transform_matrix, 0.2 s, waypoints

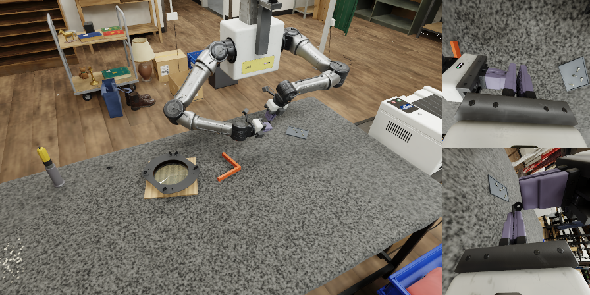R 412 -130 127, -4 98 -19, 33 20 92, 0. L 381 -106 162, -32 -19 -93, -4 98 -19, 6. Base. Camera 1309 -844 942, -68 34 -65, 45 89 0
right matrix: -0.943 0.331 -0.042 0.412 0.025 0.196 0.980 -0.130 0.332 0.923 -0.193 0.127; gripper: 0.000
left matrix: -0.948 -0.036 -0.317 0.381 0.026 0.981 -0.190 -0.106 0.318 -0.188 -0.929 0.162; gripper: 0.006
base: 0.000 0.000 0.000

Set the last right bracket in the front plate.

right matrix: -0.946 0.320 -0.048 0.415 0.025 0.222 0.975 -0.141 0.323 0.921 -0.218 0.127
left matrix: -0.947 -0.036 -0.318 0.387 0.026 0.981 -0.190 -0.103 0.319 -0.188 -0.929 0.178; gripper: 0.008
